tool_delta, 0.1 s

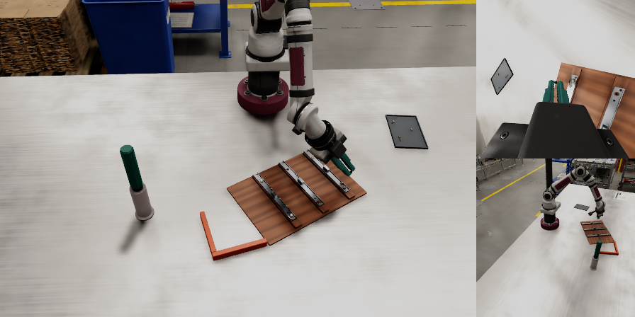R 283 766 703, 58 81 5, -64 50 -58, 6. Camera 1591, 0 72 70, 100 0 0

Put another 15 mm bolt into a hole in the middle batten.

R507533479489498469494
